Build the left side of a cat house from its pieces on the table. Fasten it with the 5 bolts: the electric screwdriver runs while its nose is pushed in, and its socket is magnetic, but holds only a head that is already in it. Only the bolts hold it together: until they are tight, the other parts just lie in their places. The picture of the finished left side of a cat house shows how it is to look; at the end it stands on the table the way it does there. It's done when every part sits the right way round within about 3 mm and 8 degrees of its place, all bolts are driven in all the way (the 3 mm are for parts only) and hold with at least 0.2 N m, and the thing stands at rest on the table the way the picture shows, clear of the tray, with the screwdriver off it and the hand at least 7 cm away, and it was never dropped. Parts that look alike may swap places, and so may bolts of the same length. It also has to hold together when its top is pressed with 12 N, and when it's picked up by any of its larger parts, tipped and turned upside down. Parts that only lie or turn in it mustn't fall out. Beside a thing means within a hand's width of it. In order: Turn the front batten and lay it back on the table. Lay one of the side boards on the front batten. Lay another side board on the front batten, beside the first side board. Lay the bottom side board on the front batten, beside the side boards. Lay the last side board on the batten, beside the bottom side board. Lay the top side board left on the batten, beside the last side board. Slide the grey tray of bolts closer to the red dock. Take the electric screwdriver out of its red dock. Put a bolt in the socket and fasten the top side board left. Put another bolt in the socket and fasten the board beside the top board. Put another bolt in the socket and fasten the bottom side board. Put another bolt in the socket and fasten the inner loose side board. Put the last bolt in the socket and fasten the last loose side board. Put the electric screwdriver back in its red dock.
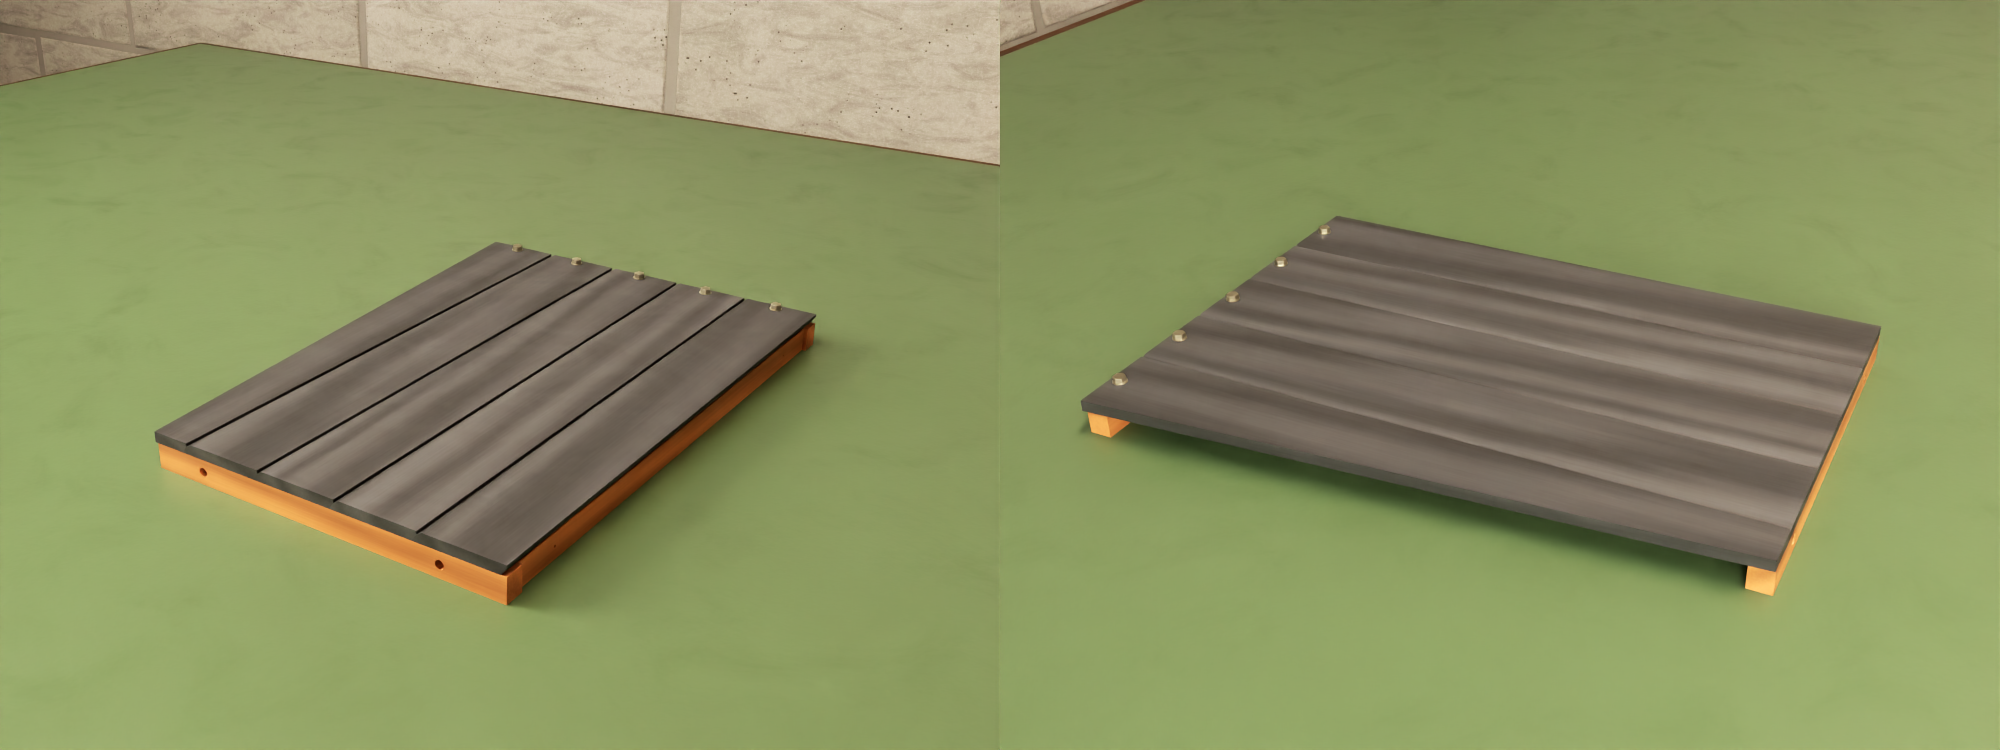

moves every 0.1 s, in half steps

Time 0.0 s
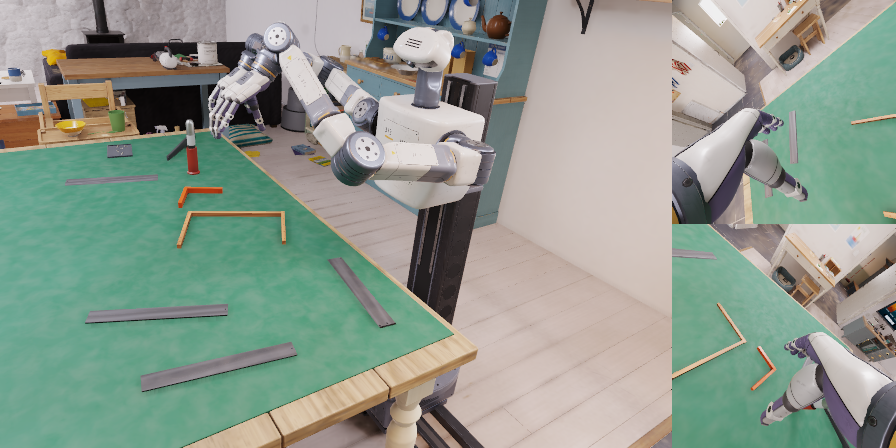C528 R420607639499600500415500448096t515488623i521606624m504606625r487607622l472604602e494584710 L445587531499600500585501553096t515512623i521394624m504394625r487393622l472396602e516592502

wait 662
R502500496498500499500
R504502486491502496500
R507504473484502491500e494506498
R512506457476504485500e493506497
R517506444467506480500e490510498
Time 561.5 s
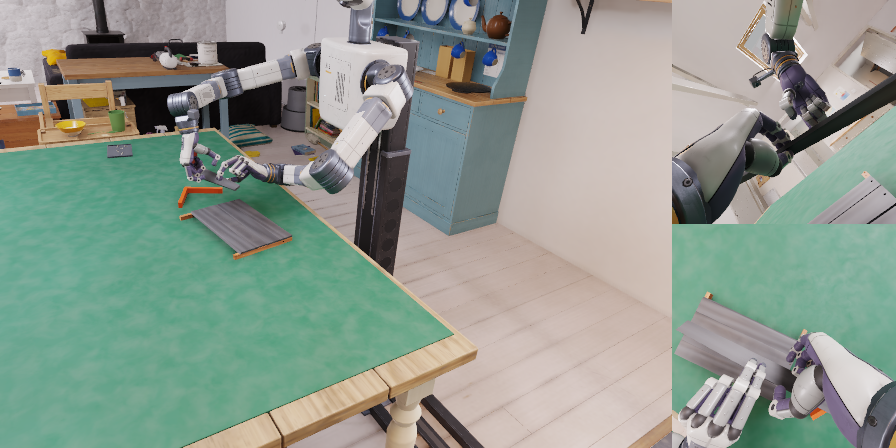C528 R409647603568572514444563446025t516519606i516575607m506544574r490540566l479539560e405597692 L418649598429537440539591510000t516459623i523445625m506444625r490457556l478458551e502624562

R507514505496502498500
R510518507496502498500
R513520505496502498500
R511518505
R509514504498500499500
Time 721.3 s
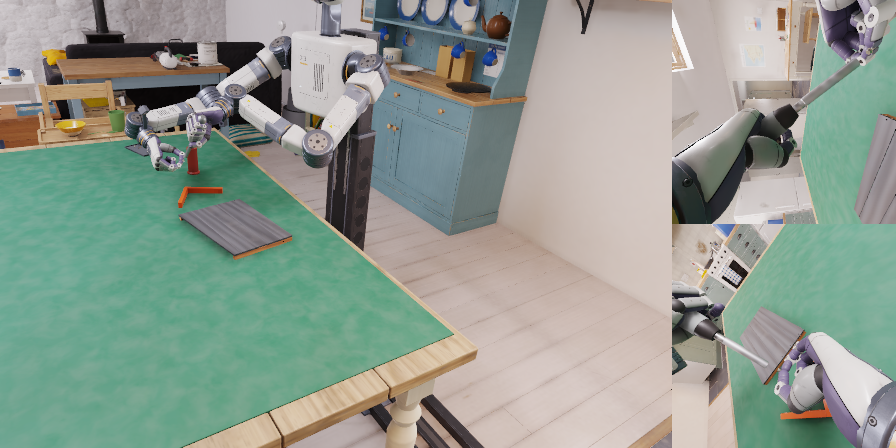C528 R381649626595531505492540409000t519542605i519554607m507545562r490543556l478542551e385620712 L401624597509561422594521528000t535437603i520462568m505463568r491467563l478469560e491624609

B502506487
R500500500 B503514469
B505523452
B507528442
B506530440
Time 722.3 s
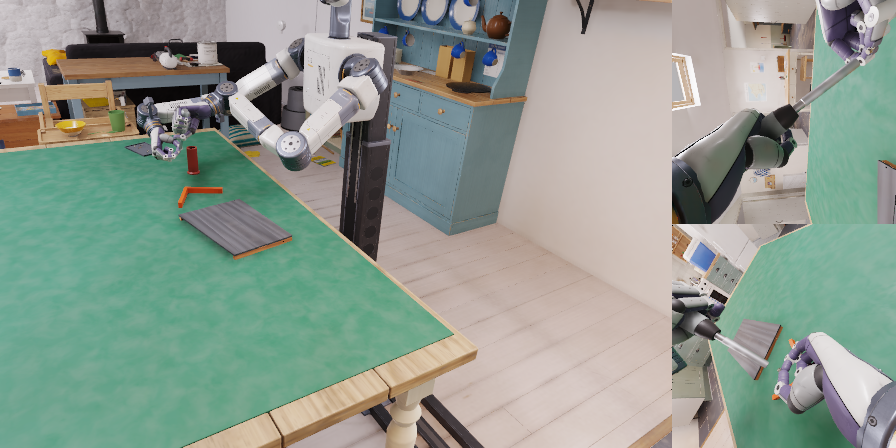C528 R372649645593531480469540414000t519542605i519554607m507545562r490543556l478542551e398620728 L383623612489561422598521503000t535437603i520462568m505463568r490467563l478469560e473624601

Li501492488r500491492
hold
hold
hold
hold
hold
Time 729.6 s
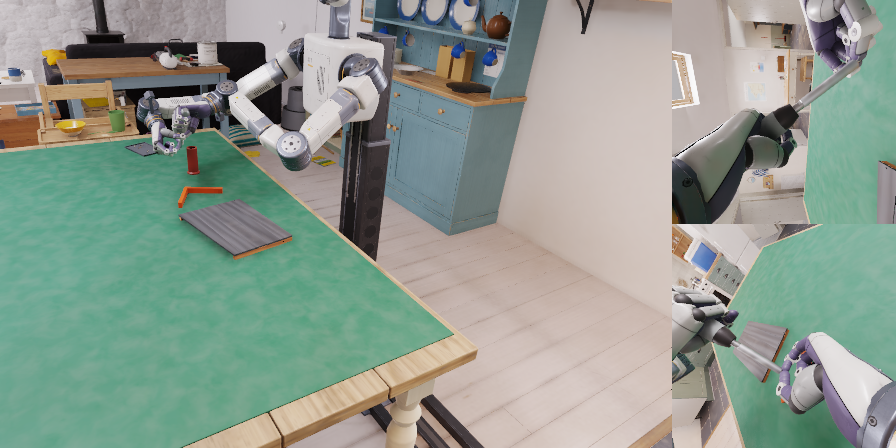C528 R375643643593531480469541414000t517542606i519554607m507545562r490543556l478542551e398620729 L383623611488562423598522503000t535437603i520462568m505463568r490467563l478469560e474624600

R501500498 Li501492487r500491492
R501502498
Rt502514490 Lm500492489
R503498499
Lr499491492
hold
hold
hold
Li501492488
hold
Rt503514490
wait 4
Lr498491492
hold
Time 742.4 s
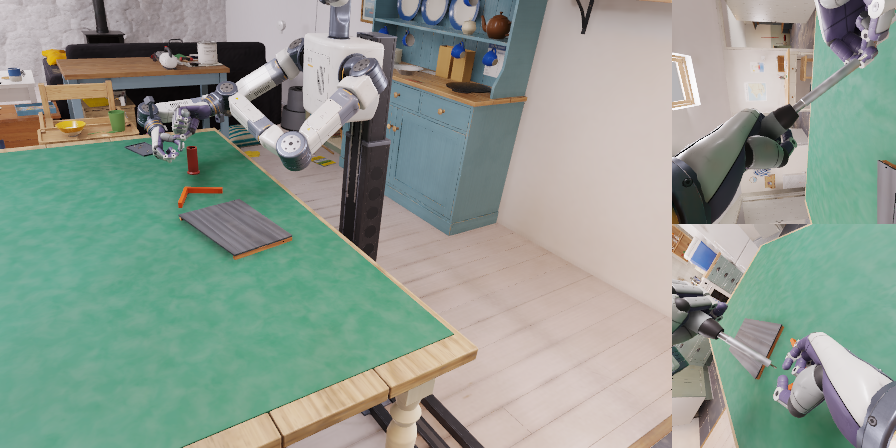C528 R373648646593531481469540414001t517535607i518559608m507543574r490541565l479539560e398620729 L383624612489561422598521503000t535436603i520462568m505463568r491467563l478468560e473624601

hold
hold
hold
Lm500492488r499491492
hold
hold
hold
hold
Ll499490487
hold
Lr498491492
hold
hold
hold
hold
hold
Lr499491492
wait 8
Lr500491492
hold
hold
R499504502 L500496500502504496500
R500508504 L499494497501508492500r499491492
R506514502503504503500 L498488495499512487500
R512518497505510509500t500493500i499507500 L499486493499516482500
R525520487508514512500t499483500i498519499 L497482492499522476500
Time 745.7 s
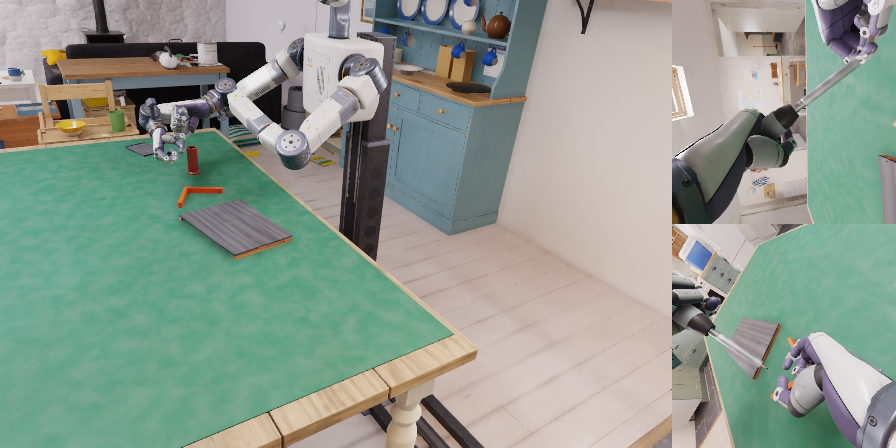C528 R373650646592532480467541415002t517534607i518559608m507543574r490541565l479539560e399622731 L383622611488562422599515497000t535436603i520462568m505463568r491467563l478469560e473622599

R535520480509518515500t498481509i497527513 L497480492500526474500
R546518469509524519500t499477516i498533517 L496478490500528474500m501492489
R552516466510526522500t499470515i499528512 L497480488500528474500
R558516462512528523500t499475508 L497480488500528474500r498491492
R558514462512528523500t499483500i500506499e514514532 L498482490501530477500
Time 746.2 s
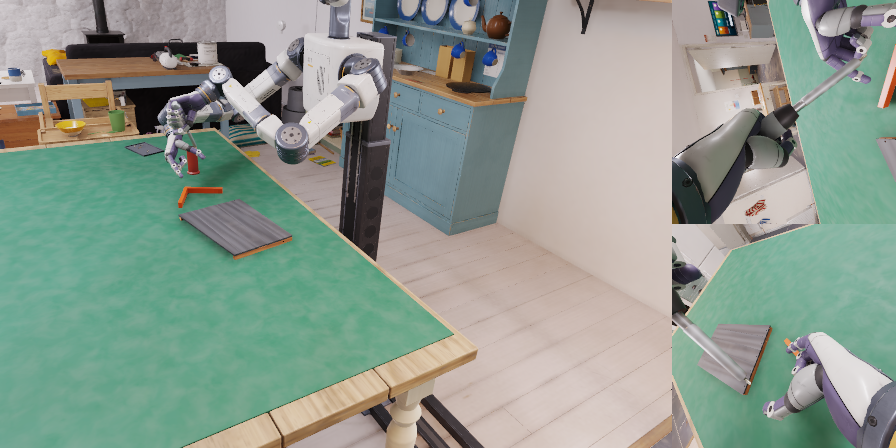C528 R383655639581548467446541426059t516498624i515602624m507543574r490541565l479539560e405630742 L382618608485563424596492474000t535436603i520462568m506463568r491467563l478469560e472615593

R559516460512528523500 L497482488502532481500m500492489
R558516462513528521500 L497484488502532481500
R559516460513528521500t500499500 L497484486503534484500
R557516459512528523500 L497486486502534486500m499492488
R557516459512528523500 L497488486503536488500
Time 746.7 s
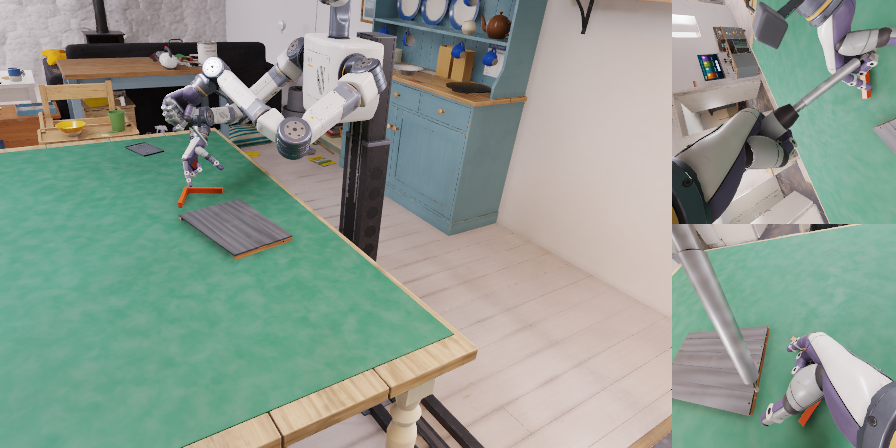C528 R398661627558568455421534449072t515487623i515605624m507543574r490541565l479539560e408634743 L381614605474567430581476446000t535436603i520462568m506463568r490467563l478469560e474609587

R559516460512528523500 L496490483504538491500r499491492
R558516462512528523500 L498492484505538493500l500490487
R558516462512526523500 L499496482503538497500
R550512465511524520500 L499500482504540502500
R540512472509520515500 L497504481505540504500
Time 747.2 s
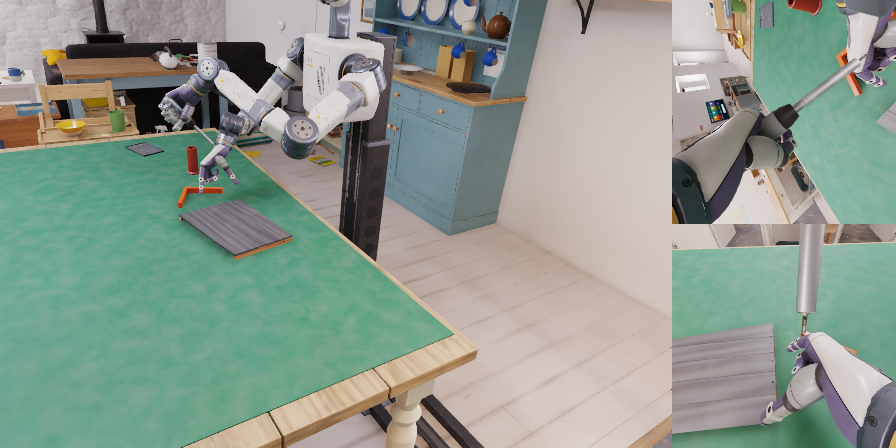C528 R411665618533581452407522471071t515488623i515605624m507543574r490541565l479539560e417641730 L380613601455569443557474423000t535436603i520462568m505463568r491467563l478468560e479607582

R526508479506514511500 L497506481505536509500
R516506487505508509500 L497510481505534513500
R509504495 L497516481504532517500
L497522481503532519500l499490487
R500500500 L497526481501528522500r500491492
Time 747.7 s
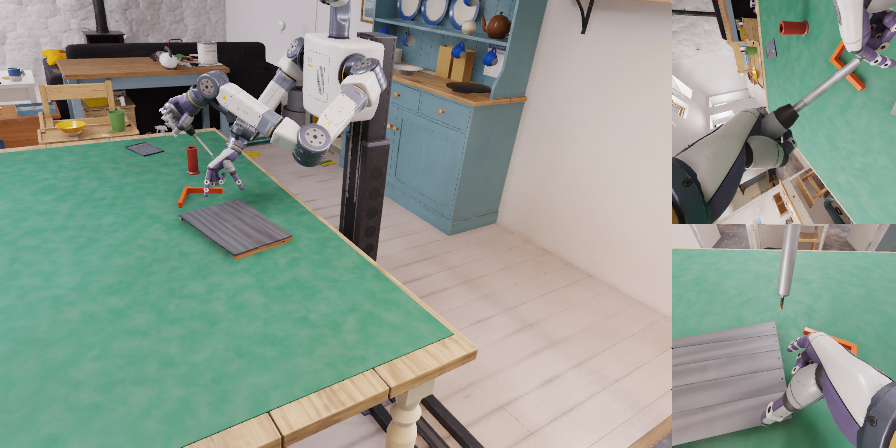C528 R415666615525585453404517479071t515488623i515605624m507543574r490541565l479539560e421643724 L378616597433564462535481408000t535436603i520462568m505463568r491467563l478468560e488612578

L497532481502526527500
R498500499500502500500 L497536481501522529500
R500500500 L498540480497518532500
R500500500500500500500 L495544481497512533500r499491493
L494548482496508535500m500492489
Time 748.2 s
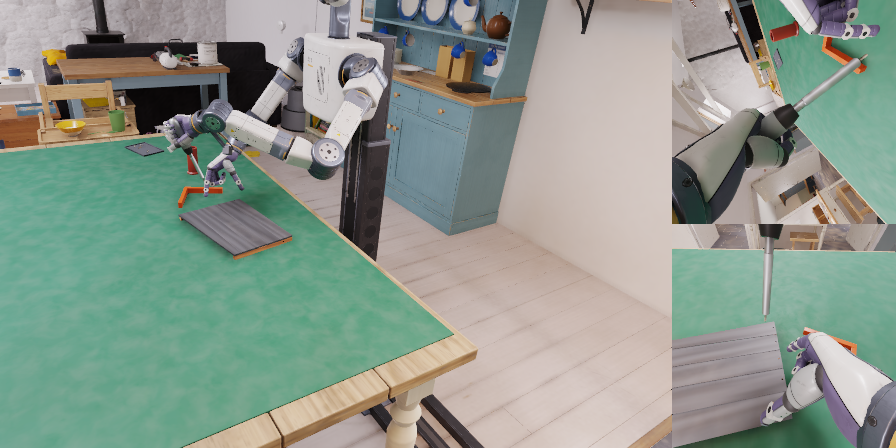C528 R415666614525585453404517479071t515488623i515605624m507543574r490541565l479539560e421643724 L377624593415546474522487403000t535436603i520462568m505463568r491467563l478468560e498622579

L494550484494504534500
L496550485492500534500
L495544487494498530500
L496538490493496525500i501492488
L497526492495496517500
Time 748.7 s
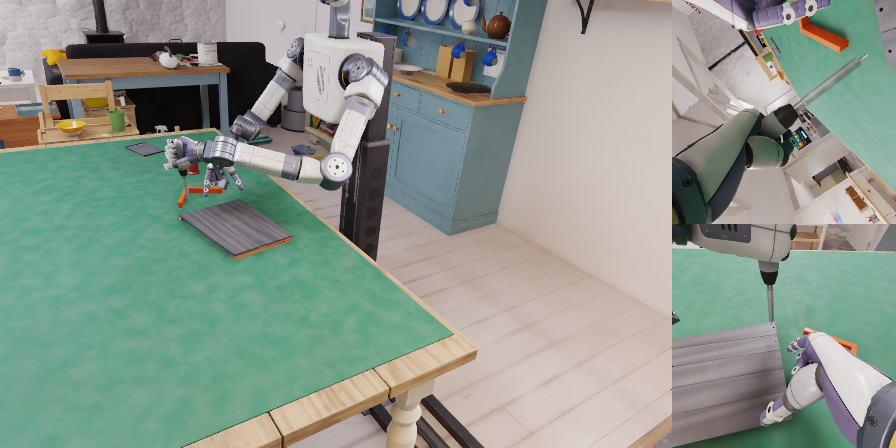C528 R414666614525585453404517479071t515488623i515605624m507543574r490541565l479539560e421643724 L374636589405517474525489404000t535436603i520462568m505463568r491467563l478468560e504634587

L500518496497496512500
Lr498491493
hold
L500498500499500497500
hold
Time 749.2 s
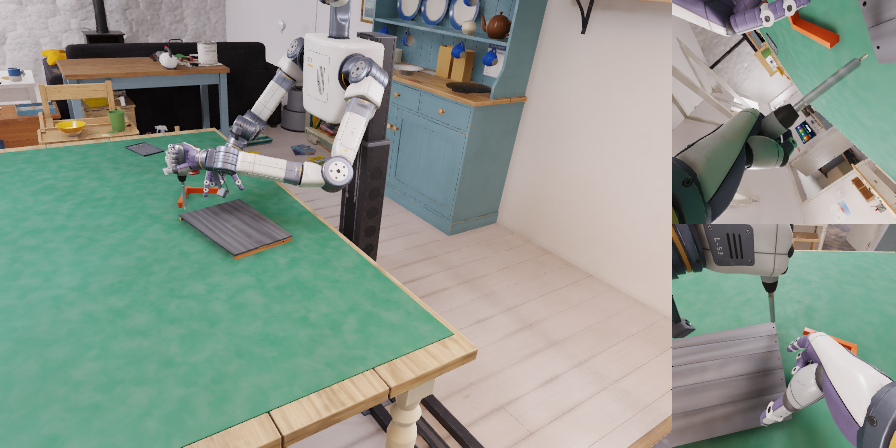C528 R414666614525585453404517479071t515488623i515605624m507543574r490541565l479539560e421643724 L374638588405511472527489404000t535436603i520462568m505463568r490467563l478468560e505637590

Lr499491492
hold
hold
hold
hold
hold
hold
hold
hold
Ll499490488
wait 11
Lr500491493
hold
hold
hold
Lr499491493
hold
hold
hold
hold
Lr498491492
hold
hold
hold
Ll500490488
hold
hold
hold
Lr499491493
hold
hold
hold
hold
hold
hold
hold
Ll499490488
hold
hold
hold
hold
Lr500491492
hold
hold
hold
hold
hold
Lr499491492
hold
hold
Lr498491493
hold
hold
hold
hold
L500500500
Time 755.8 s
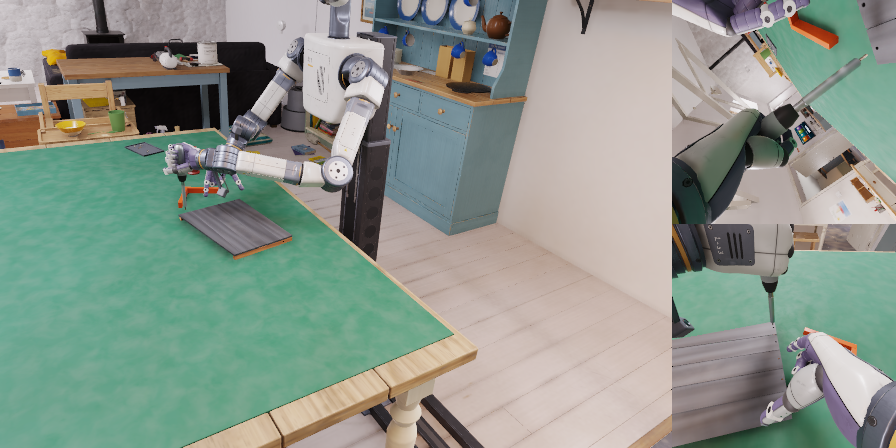C528 R414666614525585453404517479071t515488623i515605624m507543574r490541565l479539560e421643724 L374638588405512472527488404000t535436603i520462568m505463568r490467563l478468560e505637590

L498506499
L496510498
L498508499
L500504500r499491492
L500504500
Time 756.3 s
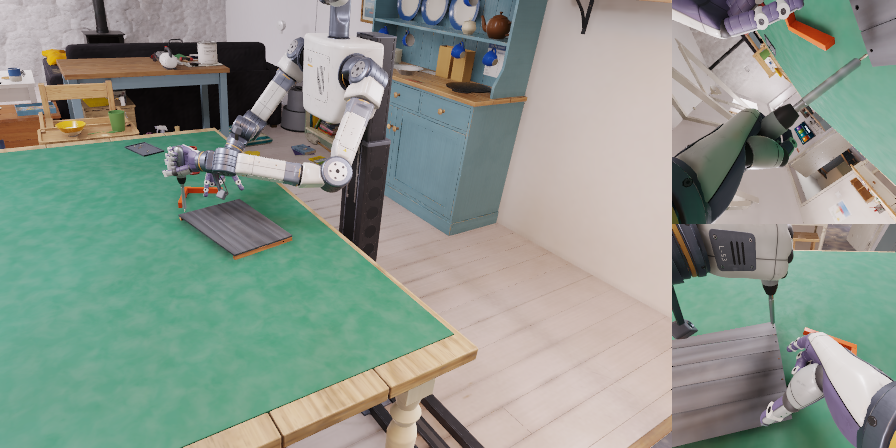C528 R414666614525585453404517479071t515488623i515605624m507543574r490541565l479539560e421643724 L374640588405512472527488404000t535436603i520462568m505463568r490467563l478468560e505637591

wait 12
Li501492487r500491493
hold
hold
hold
hold
hold
Lr499491492
Ll499490488
hold
Lr498491493
hold
hold
hold
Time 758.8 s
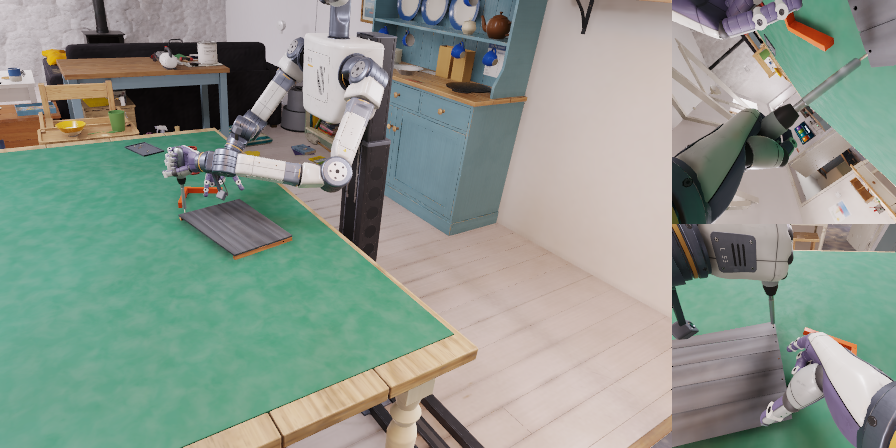C528 R414666614525585453404517479071t515488623i515605624m507543574r490541565l479539560e421643724 L374640588405512472527488404000t535436603i520462568m505463568r490467563l478468560e504637591

hold
hold
hold
hold
hold
hold
Li500492488r499491492
hold
hold
hold
hold
Li501492488
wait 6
Lm501492489
Lr500491493
hold
Li501492488m500492489
hold
hold
Ll499490487
Lr499491492
hold
Lm499492489
L501500503r498491493
L501502503
L502504501
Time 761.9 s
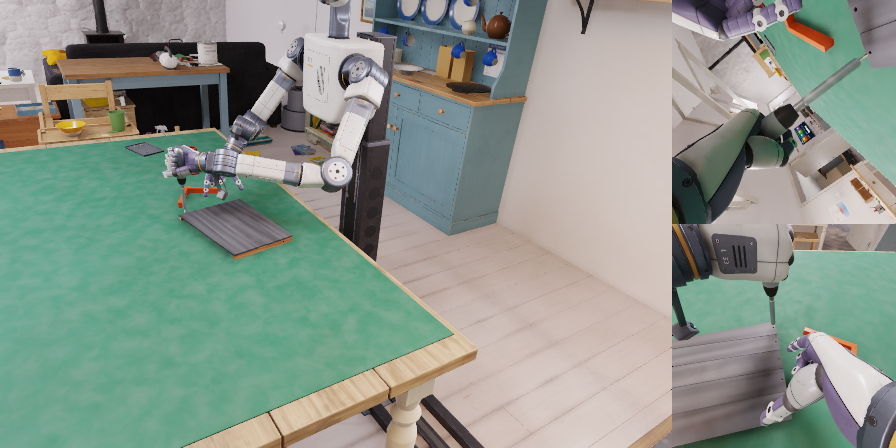C528 R414666614525585453404517479071t515488623i515605624m507543574r490541565l479539560e421643724 L374640588405512472527488404000t535436603i520462568m505463568r490467563l478468560e505637591

L500504500
L500504500
hold
L500502500
L499502502m500492489
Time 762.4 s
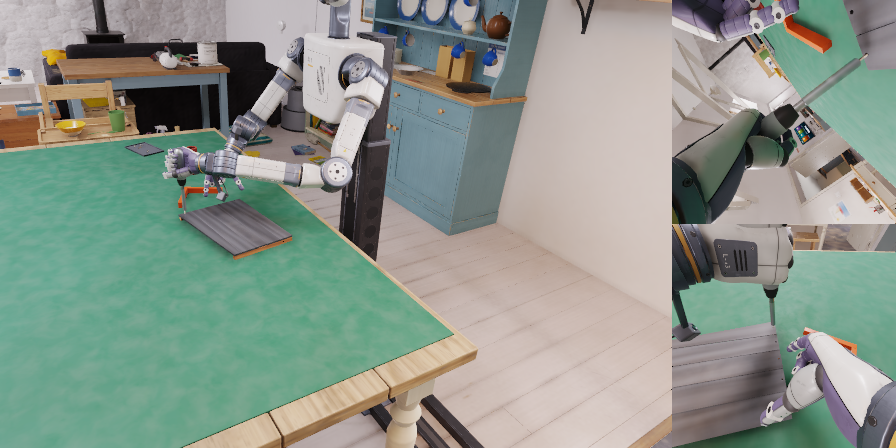C528 R414666614525585453404517479071t515488623i515605624m507543574r490541565l479539560e421643724 L374641588405512472527488404000t535436603i520462568m505463568r490467563l478468560e505638592

L500504500
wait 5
Lr499491492
hold
hold
Ll500490488
hold
hold
hold
hold
Lr500491493
hold
hold
L500500500
L502502501r499491493l499490488
L502504501
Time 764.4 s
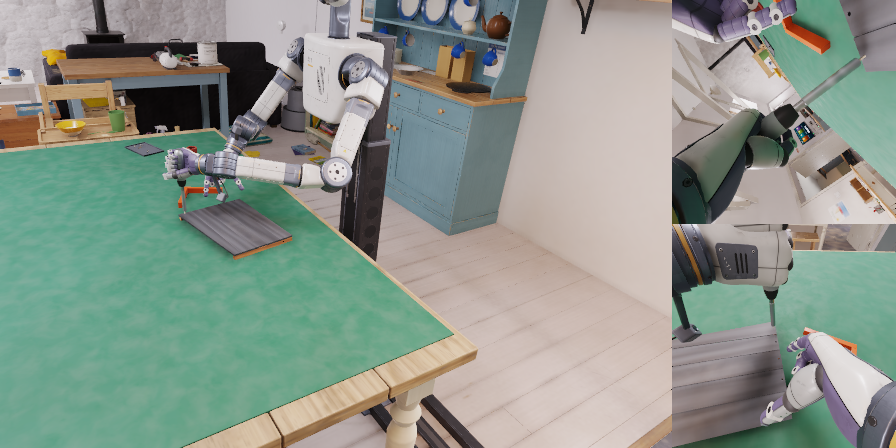C528 R414666614525585453404517479071t515488623i515605624m507543574r490541565l479539560e421643724 L374642588405512472527488404000t535436603i520462568m505463568r491467563l478468560e505638592

L500506500
L500506500
L500506500
L500506500r498491492
L500508500
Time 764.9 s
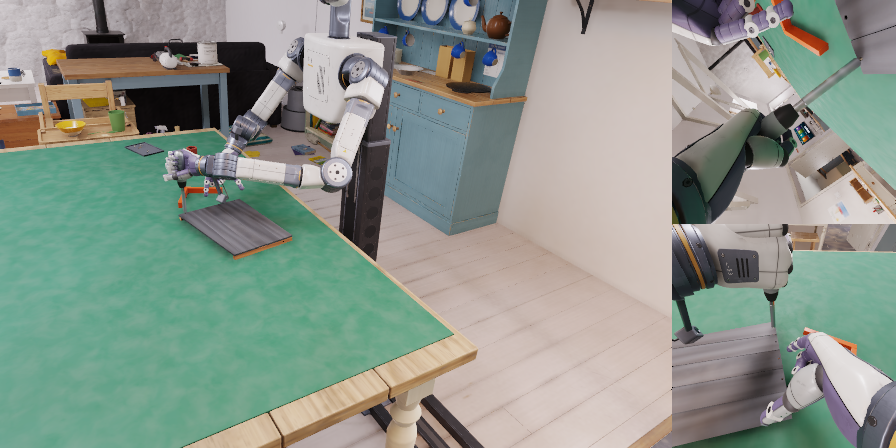C528 R415666615525585453404517479071t515488623i515605624m507543574r490541565l479539560e421643724 L374643588405512472527488404000t535436603i520462568m505463568r491467563l478468560e504638592

R500500500
L500510500
hold
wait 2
L500510500
hold
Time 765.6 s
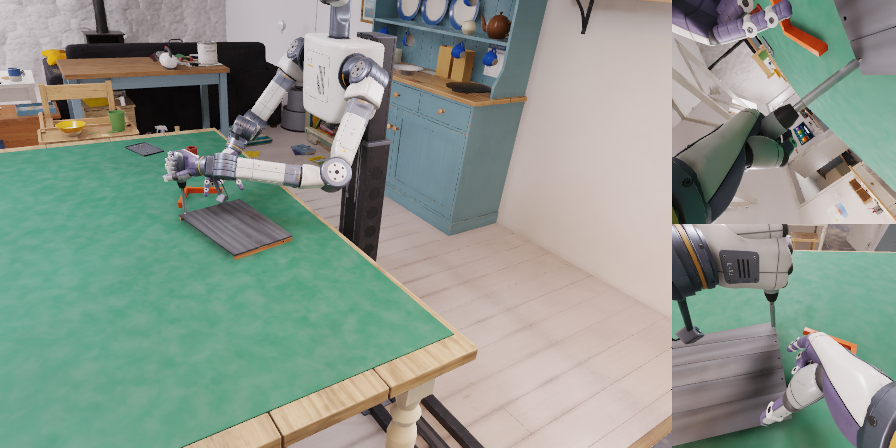C528 R415666615525585453404517479071t515488623i515605624m507543574r490541565l479539560e421643724 L374644588405512472527488404000t535436603i520462568m505463568r490467563l478468560e504638593

L502510501r499491493
hold
hold
hold
L502510501
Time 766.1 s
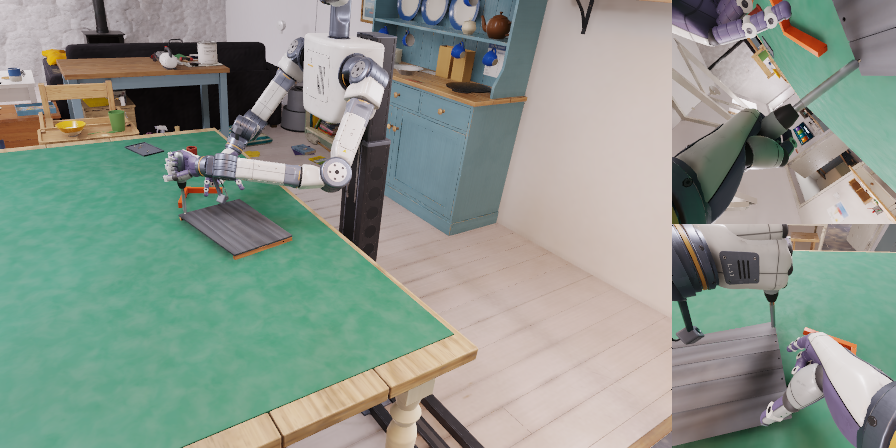C528 R415666615525585453404517479071t515488623i515605624m507543574r490541565l479539560e421643724 L374644588405512472527488404000t535436603i520462568m505463568r490467563l478468560e504638593

hold
hold
L500512500
Lm501492489
Lr500491492
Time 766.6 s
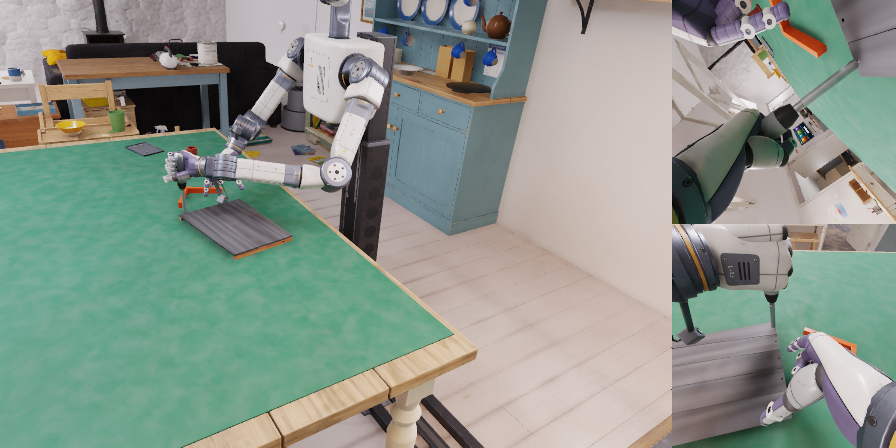C528 R415666615525585453404517479071t515488623i515605624m507543574r490541565l479539560e421643724 L374644588405512472527488404000t535436603i520462568m505463568r490467563l478468560e504638593

L502510501
Lm500492489
hold
L502510501
L502512501r499491493
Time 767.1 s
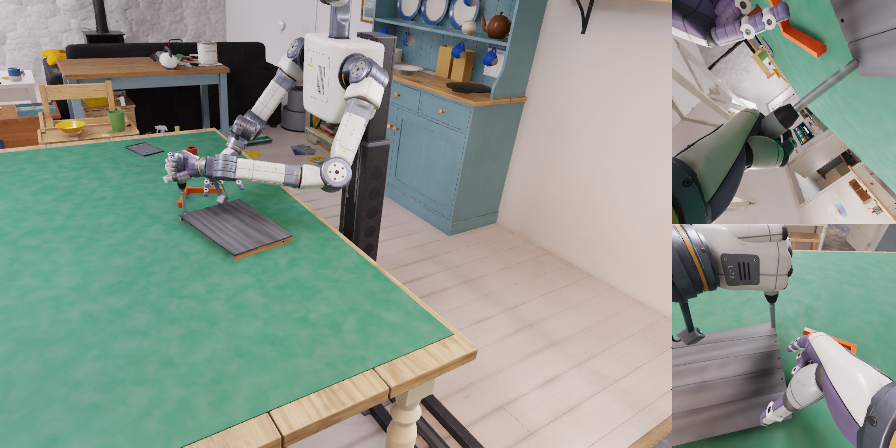C528 R415666615525585453404517479071t515488623i515605624m507543574r490541565l479539560e421643724 L374644588405512472527488404000t535436603i520462568m506463568r491467563l478468560e504639593

hold
hold
hold
hold
Lm499492489
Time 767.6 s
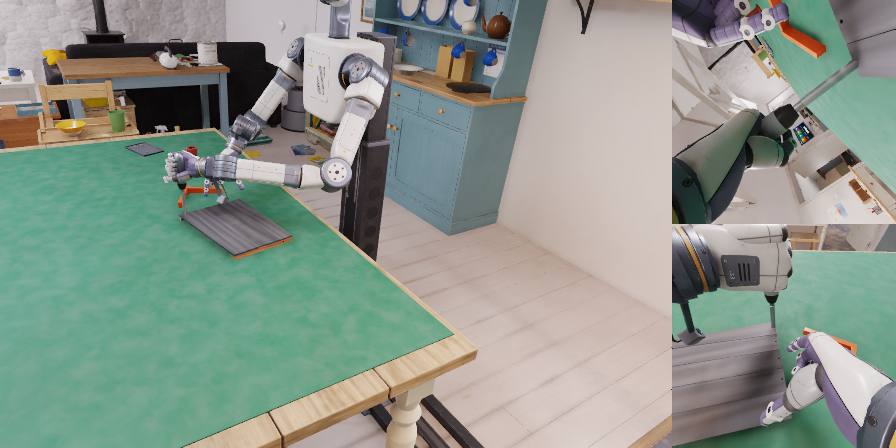C528 R415666615525585453404517479071t515488623i515605624m507543574r490541565l479539560e421643724 L374645588405512472527488404000t535436603i520462568m506463568r491467563l478468560e504639593

L502512501r498491493
Li502492488
L500512500
hold
Lm500492489
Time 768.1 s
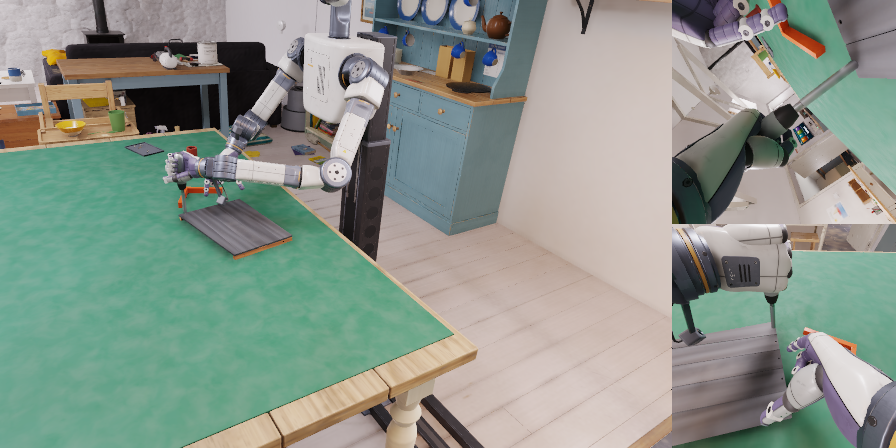C528 R415666615525585453404517479071t515488623i515605624m507543574r490541565l479539560e421643724 L374645588405512472527488404000t535436603i520462568m505463568r490467563l478468560e504639593

L502512501i501492488
hold
Lr499491492
hold
hold
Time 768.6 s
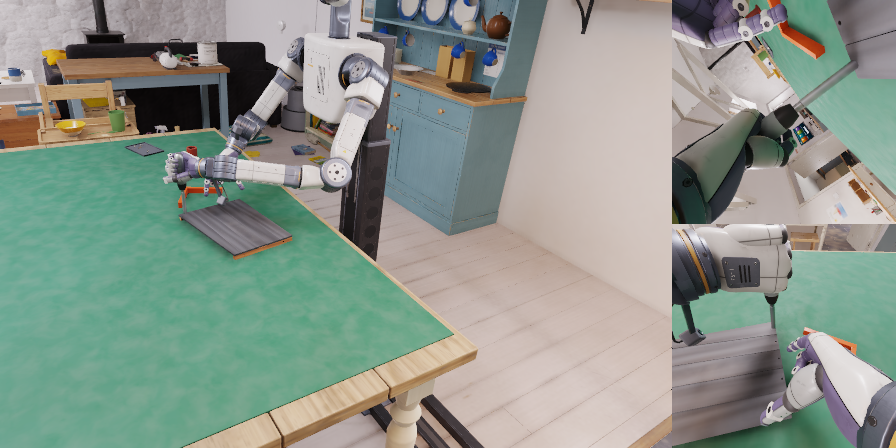C528 R415666615525585453404517479071t515488623i515605624m507543574r490541565l479539560e421643724 L374645588405512472527488404000t535436603i520462568m505463568r490467563l478468560e504639593

hold
hold
hold
hold
L500510500499502502500i500492488r500491493
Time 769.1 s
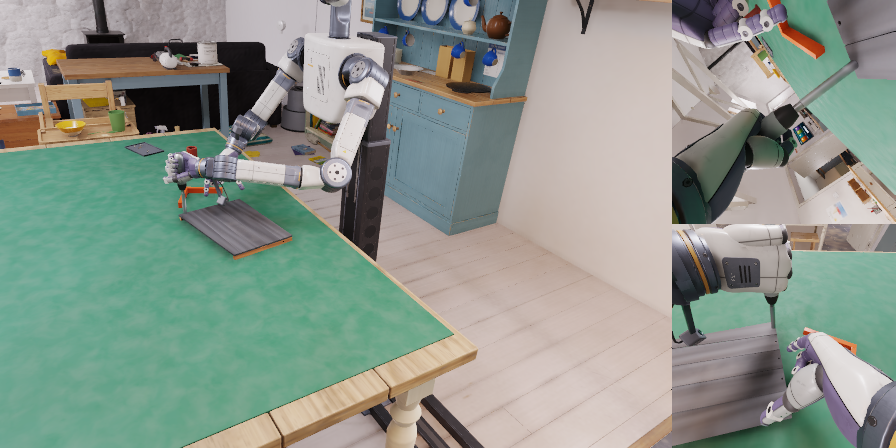C528 R415666615525585453404517479071t515488623i515605624m507543574r490541565l479539560e421643724 L374645588405512471527488404000t535436603i520462568m505463568r490467563l478468560e504639593

hold
hold
hold
Lr499491493
hold
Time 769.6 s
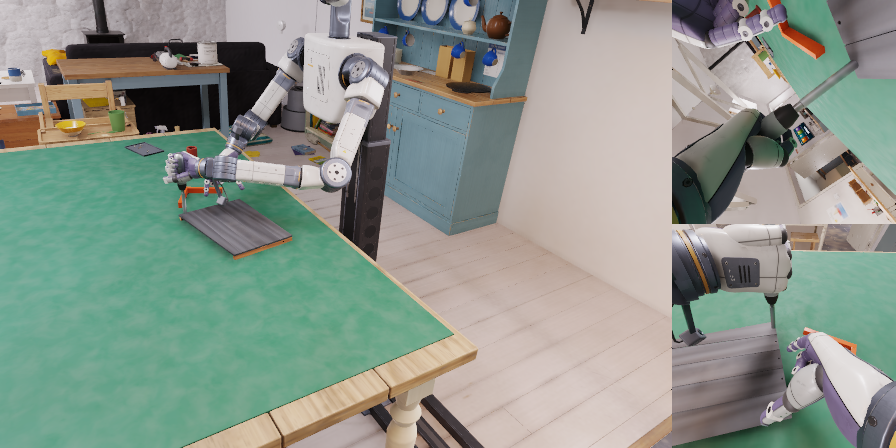C528 R415666615525585453404517479071t515488623i515605624m507543574r490541565l479539560e421643724 L374645588405512472527489404000t535436603i520462568m505463568r491467563l478468560e504639593

hold
hold
Li501492488m501492489
hold
hold
Lm500492489
hold
hold
Lr498491493
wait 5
Lm499492489
R499502497 Lr499491492
R496504483500494500500 L502508501
R491506466500486500500 L502504501
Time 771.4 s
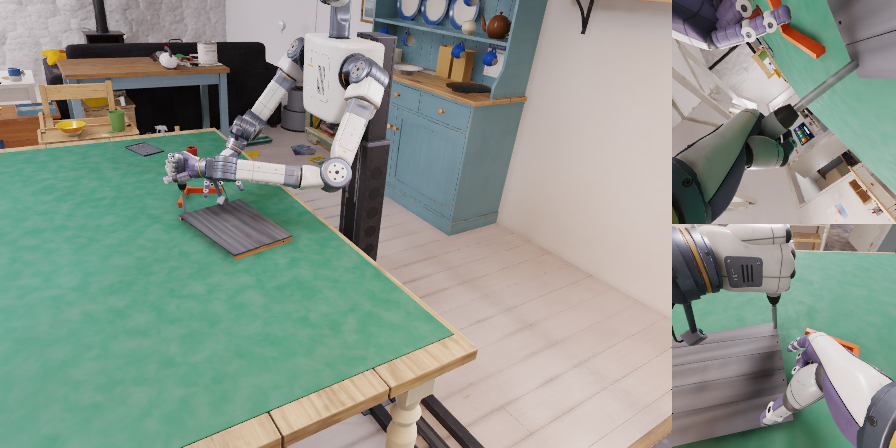C528 R414667613526585453404517476071t515488623i515605624m507543574r490541565l479539560e421643724 L374645588405512472527488404000t535436603i520462568m505463568r490467563l478468560e504639593

R485510444500476500500 L500504500
R481512427498468499500e476468450 L500502500
R478512419498464499500 Lr500491493
R478514419498464499500 Lm500492489
R483518434498472499500 Li502492488
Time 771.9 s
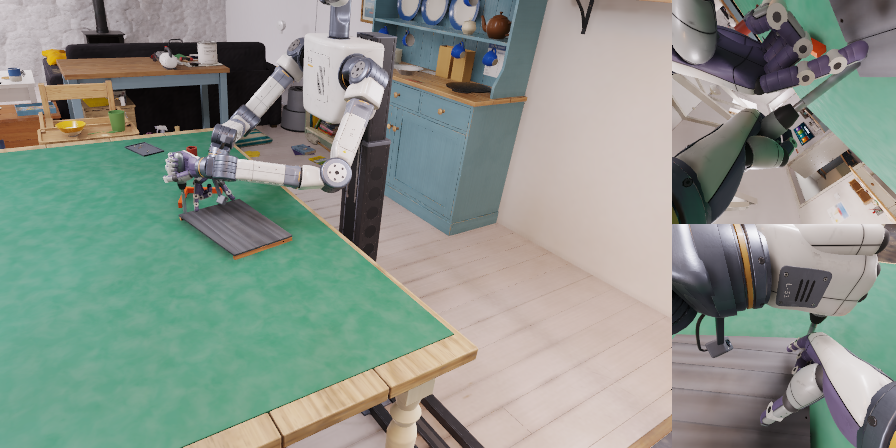C528 R411669597537584461413517453071t515488623i515605624m507543574r490541565l479539560e416635711 L374644588405512472527488404000t535436603i520462568m505463568r491467563l478468560e504639593

R487522453498480499500
R493524475
R498524490500496500500
R501520498
R502518501 Li501492488r499491493
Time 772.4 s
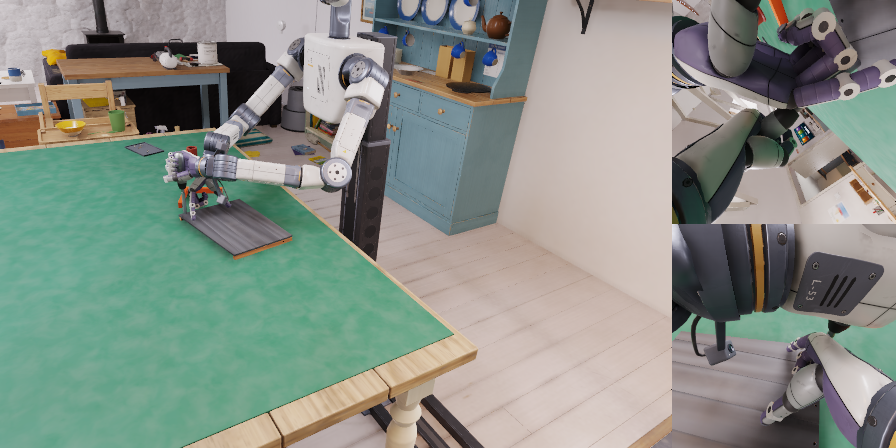C528 R409674590541584464418516445071t515488623i515605624m507543574r490541565l479539560e417632705 L374644588405512472527488404000t535436603i521462568m505463568r491467563l478468560e504639593

R502518501
hold
R500516500 Lr498491492l499490487
hold
Li500491488
hold
Lm500492490
hold
Ri499499500 Lr499491493
Ri499498500
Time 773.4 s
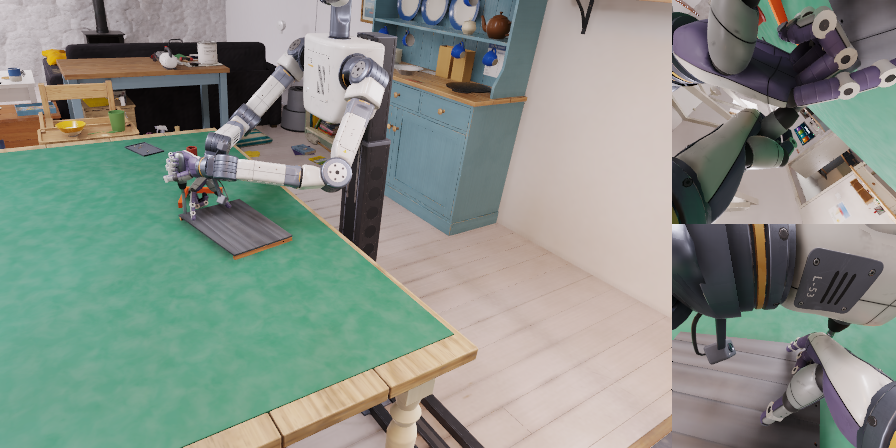C528 R409674590539584463418515445071t515488623i516605624m507543574r490541565l479539560e417633706 L374644588405511472527488404000t535436603i520462568m505463568r490467563l478468560e504639593

Ri499496501 L499502497
Ri499495501 L501496498i501492488
Ri499494502 L500490500
Ri499493502 L498482499e501490487
Ri499492502 L499478497
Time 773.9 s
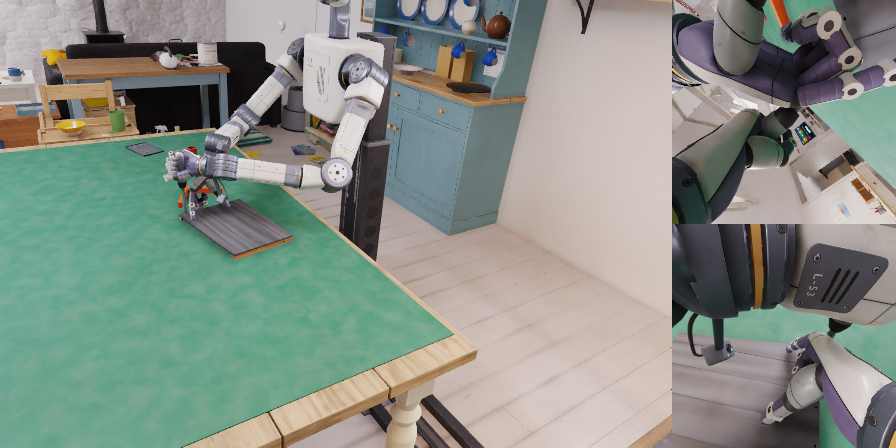C528 R409674590539584463418514445070t515488623i516603624m507543574r490541565l479539560e417633706 L374643588405511472527488404000t535436603i520462568m505463568r491467563l478468560e505639592

Ri499491502 L500486496m500492489
L498494499
Ri498490502 L498498499
Ri498489502 Lr500491493
Ll500490487
Ri498489502
Li501492488
